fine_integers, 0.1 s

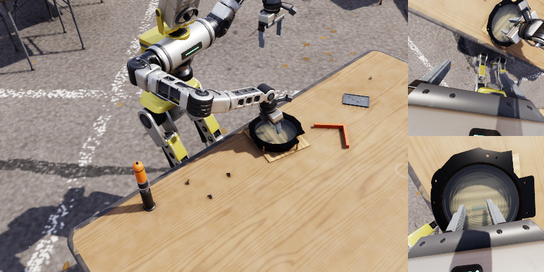R 454 109 58, 10 25 -96, 93 -37 0, 48. L 316 251 364, 0 -1 -100, 0 -100 1, 110. Base. Camera 1127 -946 1188, -53 50 -68, 74 67 -8
45427,10863,5785,-24611,-16599,-3324,4839,31571,25089,36419,31346,13,-65,11000,0,0,0

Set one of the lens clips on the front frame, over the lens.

45820,10516,7376,-24615,-16593,-3329,4839,31569,25095,36413,31344,-20,-48,11000,5,-3,-1
